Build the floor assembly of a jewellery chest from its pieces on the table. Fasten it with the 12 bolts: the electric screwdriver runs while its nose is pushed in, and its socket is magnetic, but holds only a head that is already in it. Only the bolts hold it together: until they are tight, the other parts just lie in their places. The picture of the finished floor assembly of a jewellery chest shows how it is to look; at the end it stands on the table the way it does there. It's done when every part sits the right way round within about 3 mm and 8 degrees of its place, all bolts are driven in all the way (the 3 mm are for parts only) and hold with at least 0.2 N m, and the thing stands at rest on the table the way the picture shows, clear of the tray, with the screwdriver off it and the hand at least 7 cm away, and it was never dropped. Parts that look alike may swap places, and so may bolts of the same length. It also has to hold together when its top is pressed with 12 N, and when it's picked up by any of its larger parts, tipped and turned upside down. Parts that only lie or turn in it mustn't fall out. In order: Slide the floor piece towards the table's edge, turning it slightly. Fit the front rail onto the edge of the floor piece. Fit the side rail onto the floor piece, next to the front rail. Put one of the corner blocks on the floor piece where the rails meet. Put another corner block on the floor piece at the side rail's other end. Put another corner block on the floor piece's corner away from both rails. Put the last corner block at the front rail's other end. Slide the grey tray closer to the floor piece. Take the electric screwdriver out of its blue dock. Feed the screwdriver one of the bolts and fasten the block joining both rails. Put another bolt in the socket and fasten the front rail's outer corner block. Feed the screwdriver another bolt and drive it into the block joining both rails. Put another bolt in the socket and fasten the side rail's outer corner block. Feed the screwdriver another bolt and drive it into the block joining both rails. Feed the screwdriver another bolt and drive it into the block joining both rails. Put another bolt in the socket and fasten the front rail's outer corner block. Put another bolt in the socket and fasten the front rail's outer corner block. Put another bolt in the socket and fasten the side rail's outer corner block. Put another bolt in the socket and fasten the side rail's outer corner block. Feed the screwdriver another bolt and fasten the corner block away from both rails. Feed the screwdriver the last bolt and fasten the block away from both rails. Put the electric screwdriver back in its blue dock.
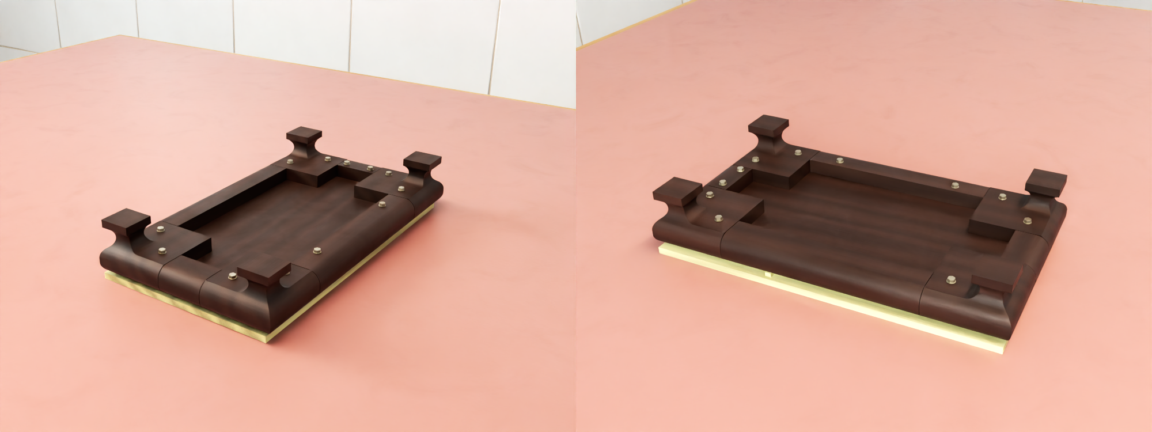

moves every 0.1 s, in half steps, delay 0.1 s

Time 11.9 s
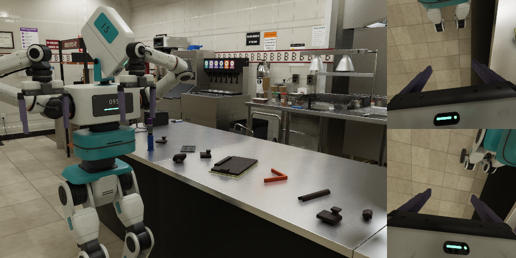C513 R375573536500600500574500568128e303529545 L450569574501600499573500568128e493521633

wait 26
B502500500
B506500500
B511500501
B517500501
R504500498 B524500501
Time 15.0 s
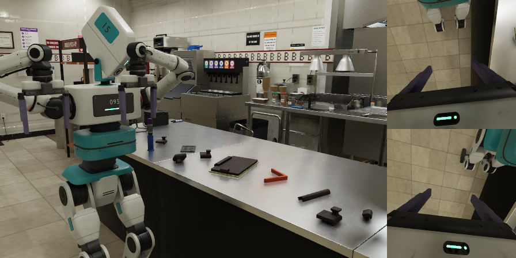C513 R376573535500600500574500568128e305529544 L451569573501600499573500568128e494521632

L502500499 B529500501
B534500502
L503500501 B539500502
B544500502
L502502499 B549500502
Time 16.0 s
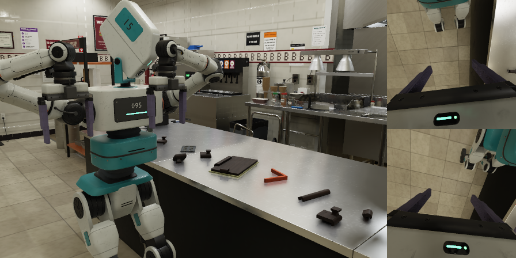C513 R410573500500600500572500569128e339528508 L485569540501600499572500570128e527521600

B568500504
B570500503
R499500498 B571500503
B572500504
B573500504
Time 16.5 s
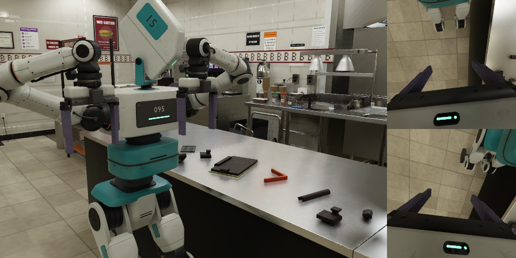C513 R439573473500600500571500570128e367528480 L512569514501600499571500571128e553521574

B573500504
B573501504
R501500502 B572501503
L501500502 B570500503
L498500501 B568500503
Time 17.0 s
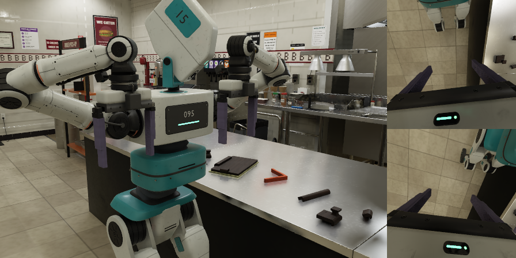C513 R469573444500600500570500571128e397528450 L542569486501600499570500572128e582521547

R497500499 B566500504
B563500503
B560500503
B556500503
B553500503
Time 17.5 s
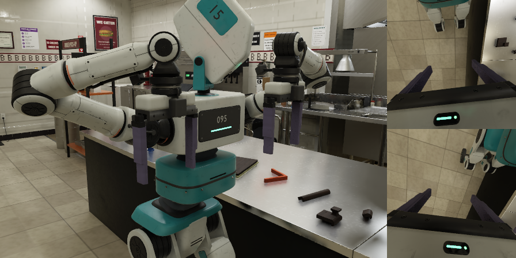C513 R496573419500600500569500572128e424528424 L568569462501600499569500573128e608521523

B549500502
B544500502
R499500503 B539500502
B534500502
B529500502
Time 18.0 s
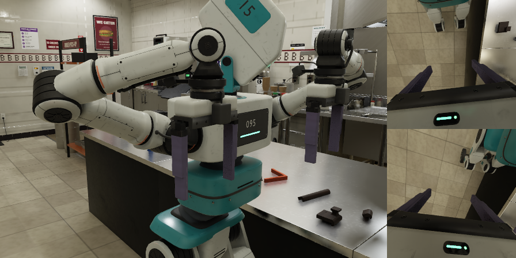C513 R516573401500600500568500573128e443528406 L588569445501600499568500573128e627521506

R498500501500502500500 L500500500500502500500 B524500501
L498500501 B518500501
B512500501
B506500500
R496498501 L497498499
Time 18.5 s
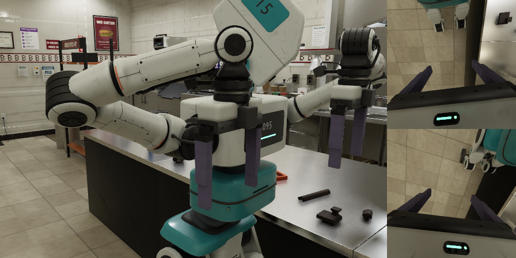C513 R525573393500600500569500573128e453528397 L597569437501600499568500573128e635521498

hold
hold
hold
hold
hold
hold
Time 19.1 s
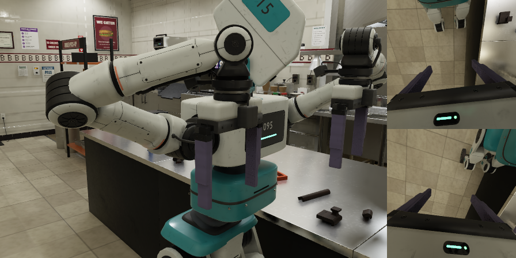C513 R524573393500600500569500573128e453529397 L597569436501600499569500573128e635521498

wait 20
R502500499 L501500502 B500500504
R506500500500498500500 L504500505500498500500 B500500510
R515500500500496500500 L509500510500496500500 B500500517
R523500499500494500500 L514500512500494500500 B500500524
R525500501500494500500 L515500514500494500500 B500500532
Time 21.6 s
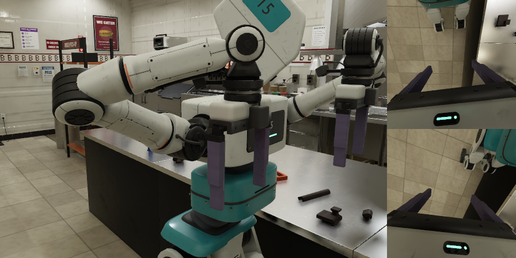C513 R531573393500600500564500577128e457527395 L600569440501600499564500577128e636521502

R523500502500494500500 L514500515500494500500 B500500538
R523500503500494500500 L512500516500494500500 B500500544
R523500501500494500500 L510500516500494500500 B500500550
R521500502500494498500 L509500517500494500500 B500500556
R521500505500494498500 L510500515 B500500561
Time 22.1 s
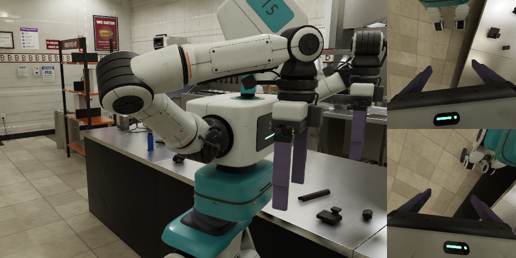C513 R555573395499600500546500589128e479520386 L613569457501600499545500589128e637522523

R519498506 L507500513500496500500 B500500566
R516500505500496500500 L507500514500494500500 B500500570
R514500506 L506500514 B500500573
R512500507500496500500 L503500512502498500500 B500500576
R509500505 L501500510502498500500 B500500579
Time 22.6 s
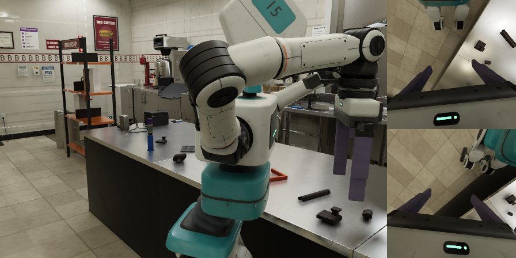C513 R587573408500600500517500599128e515517378 L623569484501600500517500599128e630522553

R509500506500498498500 L501500508500496500500 B500500581
R507500506500498498500 L500498506 B500500582
R505500504 L501498504 B500500583
R504500501500498500500 L501500503 B500500583
B500500582
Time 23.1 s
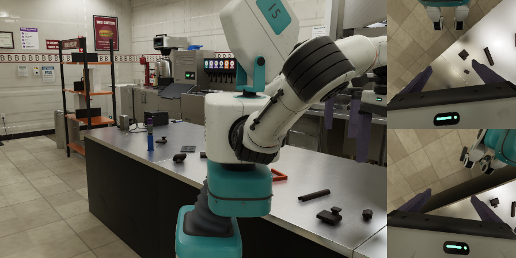C513 R615573431500600500483500599128e555515380 L624569515501600500483500599128e609522583

R498500499 B500500580
R497500498 L499500497 B500500579
R496500495501502498500 L499500494 B500500577
R498500493 L502500494 B500500573
R497500492500504500500 L504500493500502500500 B500500569
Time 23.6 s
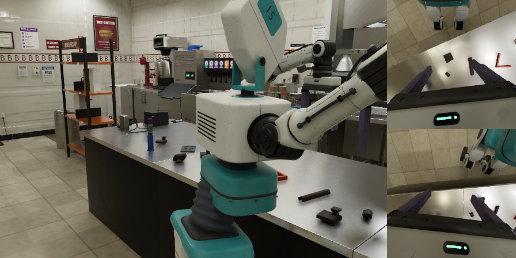C513 R633573459500600500455500589128e591515393 L616569542501600500454500589128e581522602

R495500489 L504500490500504500500 B500500565
R495500488500504500500 L505500490500504500500 B500500561
R494500487500504500500 L505500491500504500500 B500500556
R496500484500504500500 L506500488500504500500 B500500550
R495500482500504500500 L509500485500504500500 B500500544
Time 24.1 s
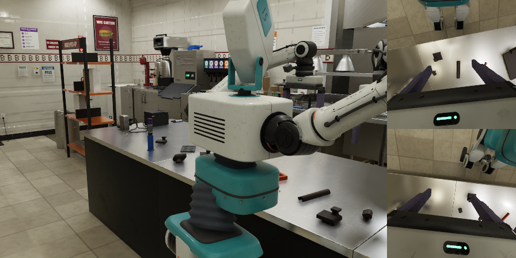C513 R639573481500600500438500578128e615517408 L607569558501600500437500578128e557522610

R497500479500506500500 L510500485500506500500 B500500538
R497500479500506500500 L511500487500506500500 B500500531
R498500479500506500500 L512500485500506500500 B500500524
R497500477500506500500 L513500485500506500500 B500500517
R495500476500506500500 L513500485500506500500 B500500510
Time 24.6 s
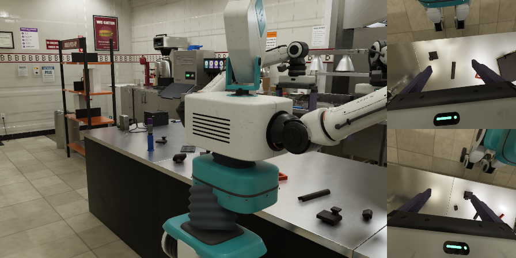C513 R641573489500600500432500574128e627522416 L603569564501600500432500573128e546522609

R495500476500506500500 L512500483500506500500 B501500504
R496500477500506500500 L512500483500506500500 B506500500
R499502483 L510500489e506492489 B511500499
R501502493498502501500 L507500497500502500500 B509500500
hold
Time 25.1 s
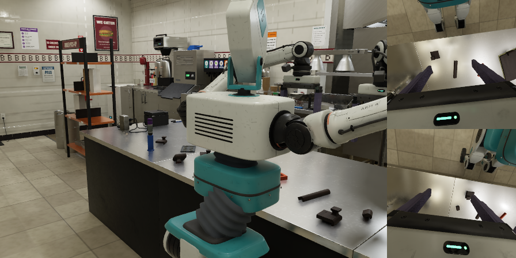C513 R643573486500600500435500576128e630528415 L607569563501600501435500576128e550521608

R497498497 L497498497
hold
hold
hold
hold
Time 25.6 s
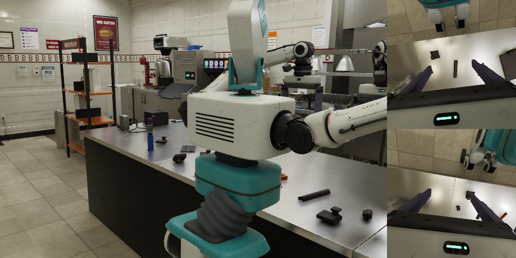C513 R643573486500600500435500576128e631528415 L608569563501600500435500576128e550521608

hold
hold
R500500500
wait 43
L502500504
L506502508498502496500
L512506517498504495500
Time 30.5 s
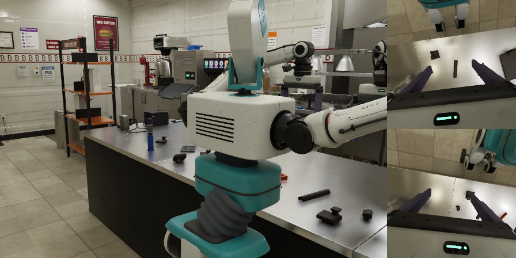C513 R643573486500600500435500576128e631528415 L608569563501600500435500576128e550521608

L517508523497504493500
L523508531495506489500e484510523
L524510539494508487500
L526512548495508485500
L530516557497510484500e471520533
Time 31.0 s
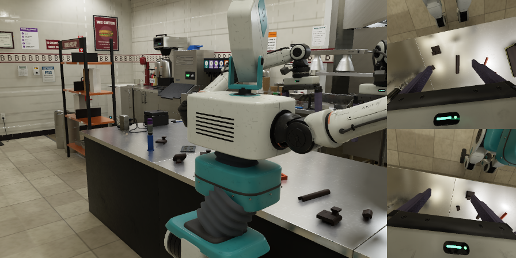C513 R643573486500600500435500576128e631528415 L613571570509600496439508579128e547524614

L532518567498512481500
L531522578499512478500e460528538
L529526588501512478500
L527528598504512476500e450536540
L523532608508514474500
